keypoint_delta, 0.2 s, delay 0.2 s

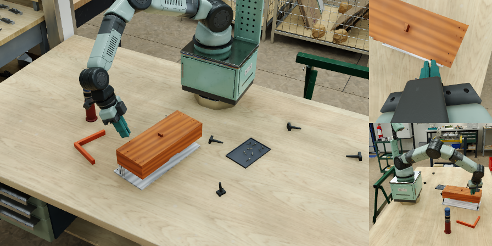R -203 1087 1373, 39 92 -8, -19 0 -98, 6. Camera 1239, 0 61 80, 100 0 0

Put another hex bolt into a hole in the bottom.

R497507501502498495504498507
